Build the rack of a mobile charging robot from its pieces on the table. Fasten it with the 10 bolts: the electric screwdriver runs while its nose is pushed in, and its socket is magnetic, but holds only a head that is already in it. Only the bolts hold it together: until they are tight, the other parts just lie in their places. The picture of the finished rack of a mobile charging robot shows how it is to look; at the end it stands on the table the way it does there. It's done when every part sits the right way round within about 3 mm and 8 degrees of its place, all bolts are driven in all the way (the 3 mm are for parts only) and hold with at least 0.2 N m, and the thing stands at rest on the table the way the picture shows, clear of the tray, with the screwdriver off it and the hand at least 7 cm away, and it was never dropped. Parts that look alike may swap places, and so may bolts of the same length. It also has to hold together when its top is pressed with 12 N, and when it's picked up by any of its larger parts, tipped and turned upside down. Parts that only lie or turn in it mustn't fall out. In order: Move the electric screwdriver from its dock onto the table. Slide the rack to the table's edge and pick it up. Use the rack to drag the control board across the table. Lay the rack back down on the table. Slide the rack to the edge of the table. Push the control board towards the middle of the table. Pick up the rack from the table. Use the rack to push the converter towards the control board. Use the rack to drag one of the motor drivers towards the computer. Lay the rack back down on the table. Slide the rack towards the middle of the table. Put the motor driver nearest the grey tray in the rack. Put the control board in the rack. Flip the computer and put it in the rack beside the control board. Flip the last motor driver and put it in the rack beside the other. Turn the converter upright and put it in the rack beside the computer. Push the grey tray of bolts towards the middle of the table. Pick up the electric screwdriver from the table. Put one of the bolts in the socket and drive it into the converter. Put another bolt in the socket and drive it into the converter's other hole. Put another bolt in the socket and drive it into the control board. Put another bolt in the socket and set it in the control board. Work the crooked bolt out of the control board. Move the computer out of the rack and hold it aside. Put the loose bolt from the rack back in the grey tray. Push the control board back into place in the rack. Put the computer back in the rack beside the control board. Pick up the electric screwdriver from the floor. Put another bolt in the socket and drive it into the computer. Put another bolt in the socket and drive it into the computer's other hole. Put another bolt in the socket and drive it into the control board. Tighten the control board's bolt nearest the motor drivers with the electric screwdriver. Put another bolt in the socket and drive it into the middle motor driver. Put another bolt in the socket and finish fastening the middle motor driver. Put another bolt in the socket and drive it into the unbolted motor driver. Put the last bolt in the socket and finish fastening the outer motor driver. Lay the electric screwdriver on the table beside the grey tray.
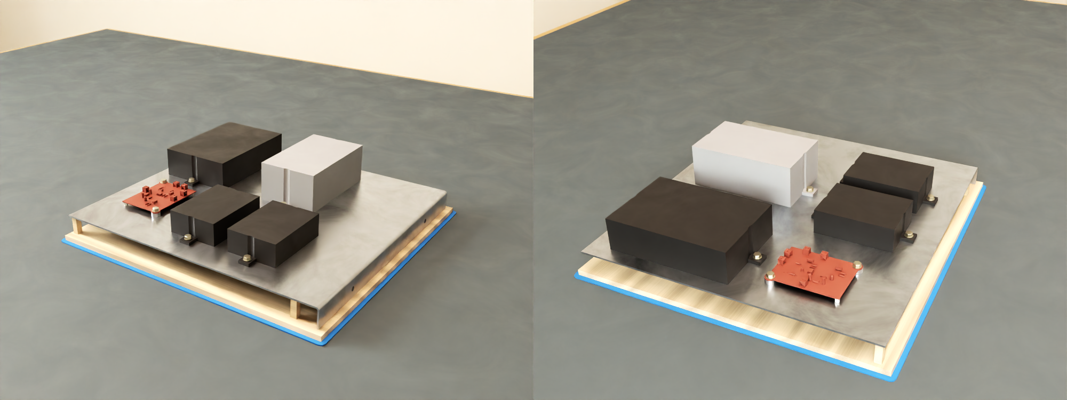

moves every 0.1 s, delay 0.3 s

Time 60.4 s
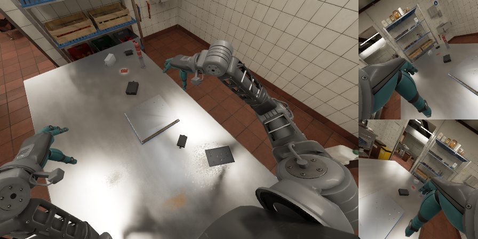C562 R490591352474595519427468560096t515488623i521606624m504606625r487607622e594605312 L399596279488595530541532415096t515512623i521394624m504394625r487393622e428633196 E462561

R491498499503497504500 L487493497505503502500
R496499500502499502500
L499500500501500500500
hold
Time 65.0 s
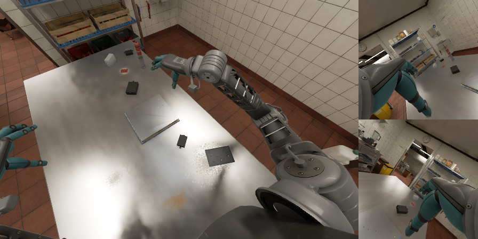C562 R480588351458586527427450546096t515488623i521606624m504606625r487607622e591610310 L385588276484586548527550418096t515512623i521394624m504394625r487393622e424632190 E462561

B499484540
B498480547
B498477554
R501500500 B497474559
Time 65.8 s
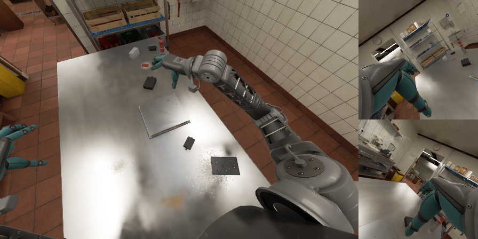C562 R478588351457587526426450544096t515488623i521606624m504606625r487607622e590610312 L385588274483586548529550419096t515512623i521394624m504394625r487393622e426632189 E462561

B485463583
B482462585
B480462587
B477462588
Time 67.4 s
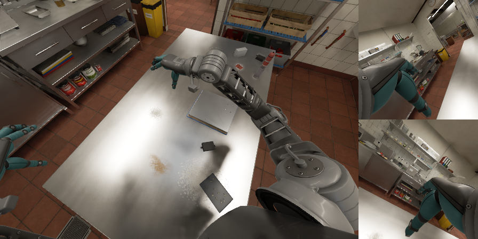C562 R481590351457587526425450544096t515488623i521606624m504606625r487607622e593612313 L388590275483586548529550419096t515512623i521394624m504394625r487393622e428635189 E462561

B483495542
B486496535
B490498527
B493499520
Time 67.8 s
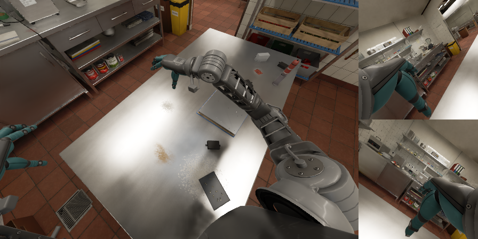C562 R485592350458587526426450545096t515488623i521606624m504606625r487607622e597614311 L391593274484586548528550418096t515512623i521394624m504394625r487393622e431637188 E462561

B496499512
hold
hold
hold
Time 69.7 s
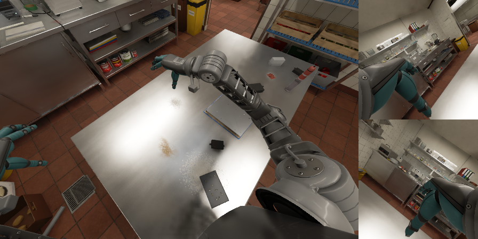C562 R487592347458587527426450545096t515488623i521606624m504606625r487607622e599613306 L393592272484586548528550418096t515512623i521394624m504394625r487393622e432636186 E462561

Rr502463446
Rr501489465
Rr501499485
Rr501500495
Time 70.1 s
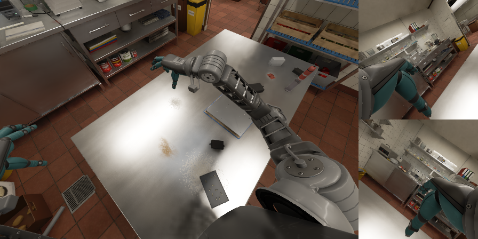C562 R487592347458587527426450545096t515488623i523605624m506606625r489545593e599613306 L393592272484586548528550418096t515512623i521394624m504394625r487393622e432636186 E462561

hold
hold
hold
E486491
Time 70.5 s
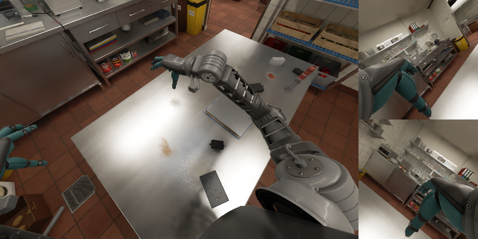C562 R487592347458587527426450545096t515488623i523606624m506606625r490540567e599613306 L393592272484586548528550418096t515512623i521394624m504394625r487393622e432636186 E462561

E459472
E424448
E393426
E373412
E370410
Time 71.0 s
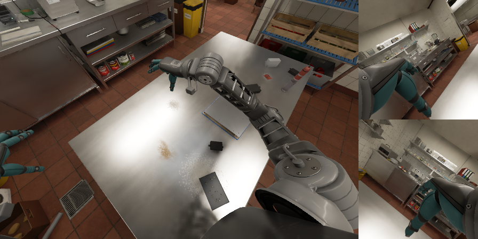C561 R481592352457587526425450544096t515488623i523606624m506606625r490540566e593613315 L388592275483586547529550419096t515512623i521394624m504394625r487393622e429636190 E459560

E385420
E416442
hold
hold
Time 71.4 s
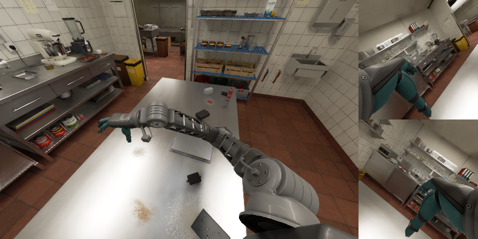C543 R434598328450587506414450509096t515488623i523606624m506606625r490540566e552620341 L381598220465586536560550438096t515512623i521394624m504394625r487393622e454642159 E432541

hold
hold
hold
hold
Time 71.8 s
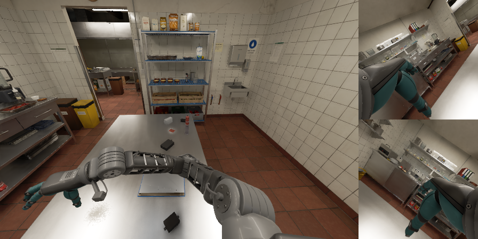C530 R401603296451587488416450479096t515488623i523606624m506606625r490540566e507624348 L389603176455586522578550463096t515512623i521394624m504394625r487393622e478647144 E415530

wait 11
R501500502
R505500507499502501500
R510500514498504502500t500501500m500499500
R515499522496507503500
R520499530495509504500t500502501i500499501m500498500
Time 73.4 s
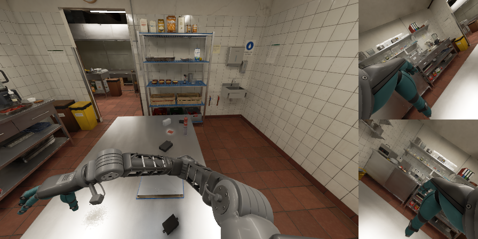C530 R400603294451587487416450477096t515488623i523606624m506606625r490540566e506625348 L390603174454586521579550464096t515512623i521394624m504394625r487393622e479647144 E415529

R526500538493512506500
R530500543492513507500i500498501m500498500e551521491
R531500546492514507500
R530500547493515507500t500502500i501499500m500498500
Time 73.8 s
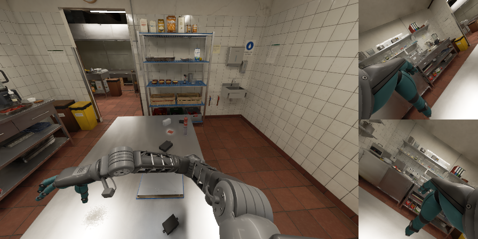C530 R405602303447584488417445488096t515489623i523606624m506605625r490540566e517626351 L390603174454586521579550464096t515512623i521394624m504394625r487393622e479647144 E415529

R530500548493515507500
R531500548492515507500t500502500i500498500m500498500
R532501547492514506500i500499500
R531500546492514506500t500501501i500499500m500498500
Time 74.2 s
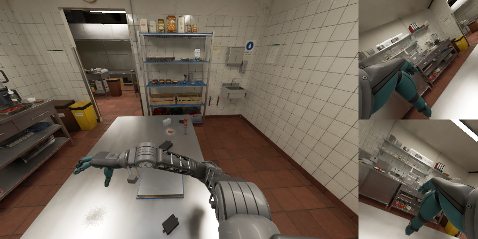C530 R417602322436576490423437510096t515491624i523603625m506603625r490540566e536635345 L390603174454586521579550464096t515512623i521394624m504394625r487393622e479647144 E415529

R530500546492515507500i500499500
R530499546492515507500t500502500i500498500m500498500
R531500545492514507500t500502500
R531500546493514507500t500502500i500498500m500498500
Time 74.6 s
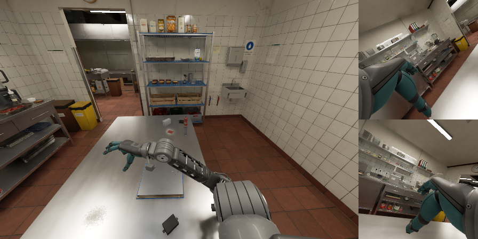C530 R430602341428569495433433532094t515492624i524601625m506601625r490540566e550644333 L390603174454586521579550464096t515512623i521394624m504394625r487393622e479647144 E415529

R531501546493515507500t500512502i500493501m500493500r500500498
R531500546492515507500t500520502i500489501m500489500r500500497
R530499545492514507500t500523501i499488501m500488500
R529499545492514507500t500493498i500504499m501503500r500500502
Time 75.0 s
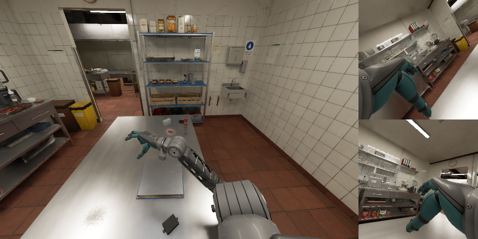C530 R442601361421561503449431552089t515495624i524598625m506599625r490540566e556649322 L390603174454586521579550464096t515512623i521394624m504394625r487393622e479647144 E415529

R529499545492515506500
R530499545492515507500t500486498i501507499m500506500
R530499545493515507500t500495499
R529499546493515507500t499500500i500499500m500499500
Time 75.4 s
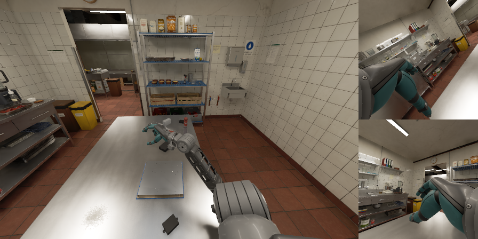C530 R455601380417554513468434568060t515513626i523588626m506589625r490540564e556652316 L390603174454586521579550464096t515512623i521394624m504394625r487393622e479647144 E415529

R529499546492514507500t500501500
R529499546492514507500t500504500i500499500m500499500
R530499545492515506500t501511501i500496501m500496500r500500498
R529499545492515506500t501518501i499491501m500491500r500500497
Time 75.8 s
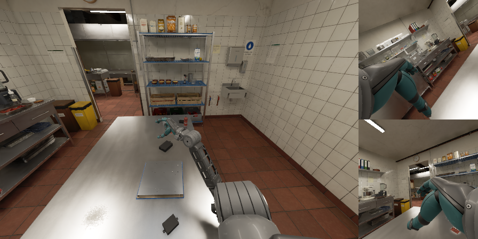C530 R467600399416548525489440580081t515499624i524595625m506595625r490541566e551654315 L390603174454586521579550464096t515512623i521394624m504394625r487393622e479647144 E415529

R529499545493515507500t500498500i500498500m500499500r500500501e484496515
R529499546493515507500t499493499i500500499m500501500
R529499546492515507500
R528498546492515507500t500498500m500499500
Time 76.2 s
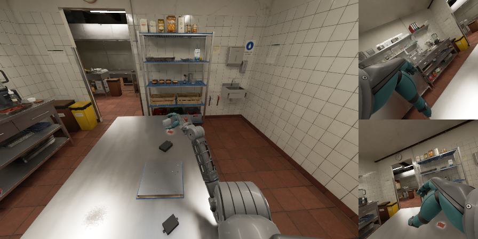C530 R479600418418544536511450586066t516509625i524590626m506590625r490541564e543653319 L390603174454586521579550464096t515512623i521394624m504394625r487393622e479647144 E415529

R528498545492514506500m500499500
R529498545493515506500t500503500i500498500
R530498545493515507500t500511500i500494501m500495500r500500498
R529498546492515507500t501522499i499489500m500490499r500500497
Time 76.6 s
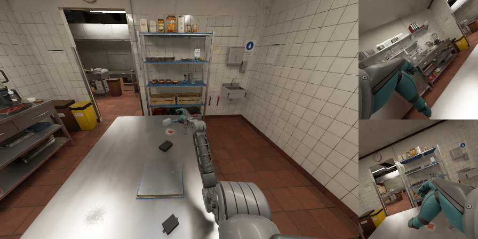C530 R491599438422540548533463586072t515503624i524590625m506591625r490541566e536650327 L390603174454586521579550464096t515512623i521394624m504394625r487393622e479647144 E415529

R529498546492515507500t502533494i499482499m500483497e488475528
R529498546492515506500t500493499i500502499m500501500r500500501
R530498546492515506500t499482501i501508500m500507501
R528497545493514506500t499479502i501510500m500508501
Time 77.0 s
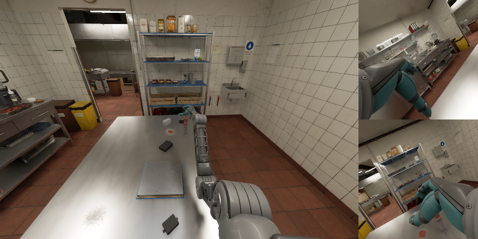C530 R503598457429539558553476581056t515514625i523584626m506585625r490541565e529643337 L390603174454586521579550464096t515512623i521394624m504394625r487393622e479647144 E415529

R526497542493513506500
R521498533494511505500
R514498521496508503500
R508499512498505501500i500499500
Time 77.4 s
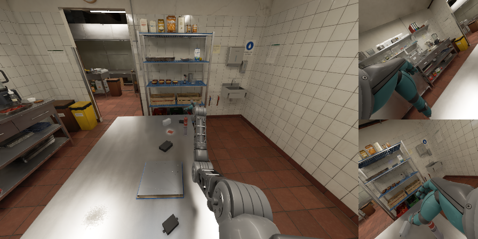C530 R516598476437540567570491571061t515510624i524585625m506585625r490541565e525630349 L390603174454586521579550464096t515512623i521394624m504394625r487393622e479647144 E415529

R505500508499504501500
R504500507
hold
hold
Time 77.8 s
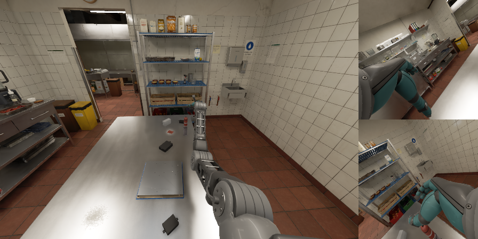C530 R522598486443541571578499563062t515508624i524586625m506585625r490541566e524620355 L390603174454586521579550464096t515512623i521394624m504394625r487393622e479647144 E415529

hold
hold
hold
hold
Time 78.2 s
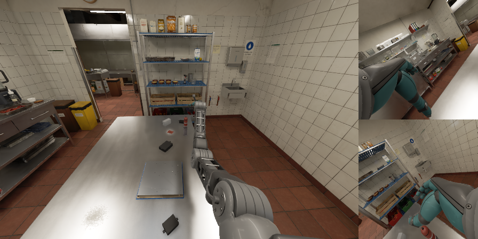C530 R523598488444541572579500561062t515508624i524585625m506585625r490541566e524619356 L390603174454586521579550464096t515512623i521394624m504394625r487393622e479647144 E415529

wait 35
R500504500e503504500 L500504500
R500510500e503510500 L500510500e500510500
R500517500e502517500 L500517500e499517500
R500522500e500522501 L500522500e499523500
R500526500e500527501 L500526500e499527500
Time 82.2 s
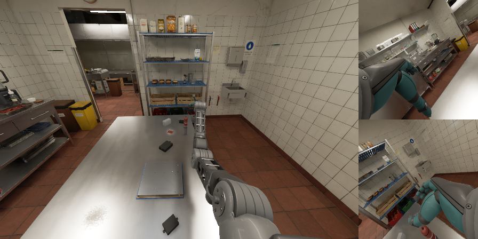C530 R523598488444541572579500561062t515508624i524585625m506585625r490541566e525619356 L390603174454586521579550464096t515512623i521394624m504394625r487393622e480648144 E415529

R500531500e500531501 L500531500e499532500
R500534500e500536501 L500534500e498536500
R500536500e500539502 L500536500e496540499
R500536500e499542503 L500537500e492543498
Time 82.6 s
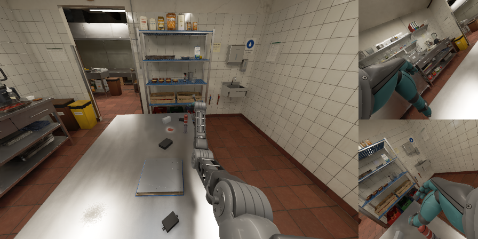C529 R530595493445541573580500560062t515508624i524585625m506585625r490541566e530616361 L394600180455586522578550463096t515512623i521394624m504394625r487393622e484645149 E415529

R500535500e499543505 L500536500e489545497
R500533500499500500500e498544506 L501534500e486545496
R500530501e498542508 L501531500e483545495
R500525501e498540509 L501526500e480542495
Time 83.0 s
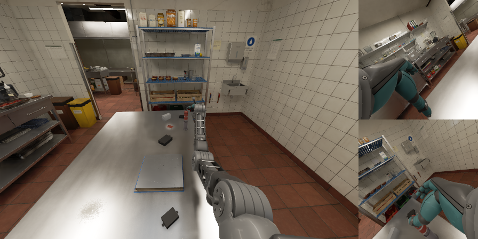C529 R531602489445541573580500560062t515508624i524585625m506585625r490541566e531621356 L393607177455587522578550463096t515512623i521394624m504394625r487393622e486649146 E415529

R500519501e498535509 L500520500e478538495
R500512501e498529509 L500513500e478531495
R500506501e498521508 L500506500e480523495
R500501501e498513507 Le484515495
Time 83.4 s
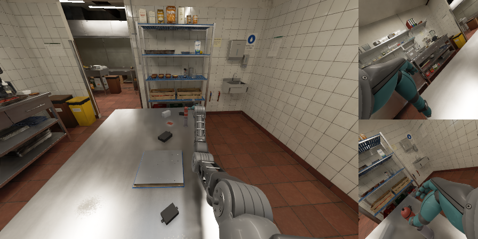C529 R529607490445541573580500560062t515508624i524585625m506585625r490541566e530624356 L393613177455587521579549463096t515512623i521394624m504394625r487393622e487652147 E415529

hold
hold
hold
hold
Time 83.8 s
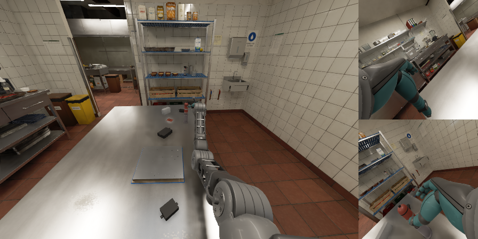C530 R527600489445541573580500560062t515508624i524585625m506585625r490541566e528621357 L392605176455586521578550464096t515512623i521394624m504394625r487393622e483649145 E415529

hold
hold
hold
hold
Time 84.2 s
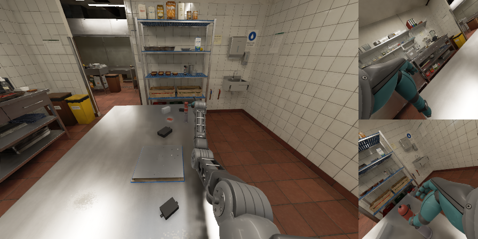C529 R527595493445541573580500560062t515508624i524585625m506585625r490541566e528616361 L391600179455586522578550463096t515512623i521394624m504394625r487393622e480644148 E415529

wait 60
R496503505
R491508513
R487511520
R486511522
R487510519
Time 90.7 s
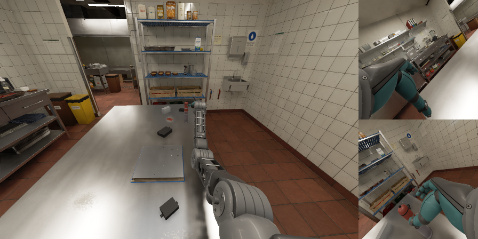C529 R527595493445541573580500560062t515508624i524585625m506585625r490541566e528615361 L391600179455586522578550463096t515512623i521394624m504394625r487393622e480644148 E415529

R489509516
R491508514
R491507513
R490507513
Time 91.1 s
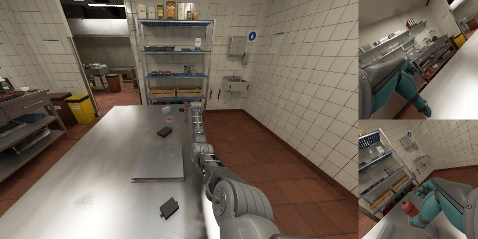C529 R521600501445541573580500560062t515508624i524585625m506585625r490541566e527608364 L391600180455586522578550463096t515512623i521394624m504394625r487393622e480644148 E415529

R490507512
R494505508
hold
R500500501
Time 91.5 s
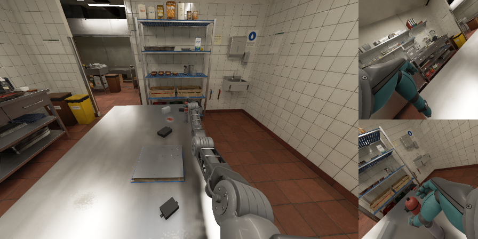C529 R517603507445541573580500560062t515508624i524585625m506585625r490541566e528599368 L391600180455586522578550463096t515512623i521394624m504394625r487393622e480644148 E415529

Rt500503500i500497500m500498500
Rt500506500i500494500m500495500
hold
Rt500505500i500495500m500495500
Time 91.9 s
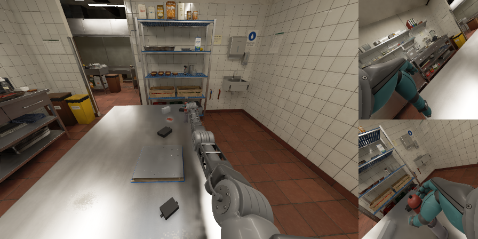C529 R515604509445541573580500560062t515508624i524585625m506585625r490541566e528593369 L391600179455586522578550463096t515512623i521394624m504394625r487393622e480644148 E415529

Rt500504500i500495500m500496500
Rt500504500i500495500m500496500
Rt500504500i500496500m500496500
Rt500504500i500496500m500496500
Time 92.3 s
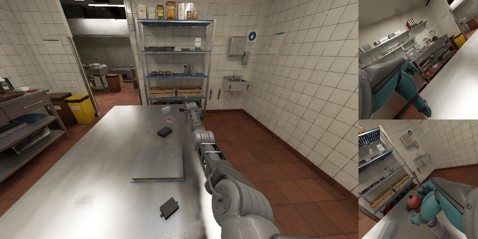C529 R515604509445541573580500560051t515514624i524579625m506580625r490541566e528593369 L391600179455586522578550463096t515512623i521394624m504394625r487393622e480644148 E415529

Rt500504500i500496500m500496500
Rt500504500i500496500m500496500
Rt500504500i500496500m500496500
Rt500504500i500496500m500496500
